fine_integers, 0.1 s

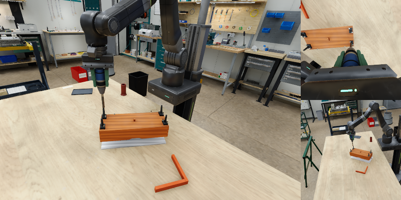R 581 19 299, -1 1 -100, 83 -55 -1, 37. Base. Camera 857 570 552, -64 -61 -48, -71 70 7
58084,1862,29886,-27617,-14813,47,3651,0,0,0

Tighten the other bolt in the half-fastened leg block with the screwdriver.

57828,2232,29874,-27621,-14814,-45,2652,4,-16,0
